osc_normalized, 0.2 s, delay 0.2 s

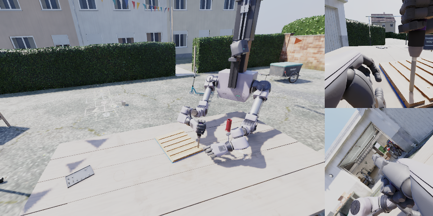R 622 57 213, -45 89 0, 89 45 5, 0, tips 65 96 80, 21 35 65, 5 32 60, -11 31 59, -28 42 71. L 683 74 48, 4 -69 -72, -88 31 -35, 3, tips 15 -34 108, 22 -59 109, 5 -44 74, -11 -40 66, -27 -38 59. Base. Camera 1441 408 734, -66 -63 -41, -67 74 -5

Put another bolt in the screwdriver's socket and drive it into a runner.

[0.000, 0.001, 0.003, 0.000, 0.000, 0.000, 1.00, 0.000, 0.000, 0.000, 0.000, 0.000, 0.000, 0.000, 0.000, 0.000, 0.000, 0.000, 0.000, 0.000, 0.000, 0.000, 0.000, 0.000, 0.000, 0.000, 0.000, 0.000, 0.95, 0.000, 0.000, 0.000, 0.000, 0.000, 0.000, 0.000, 0.000, 0.000, 0.000, 0.000, 0.000, 0.000, 0.000, 0.000, 0.000, 0.000, 0.000]
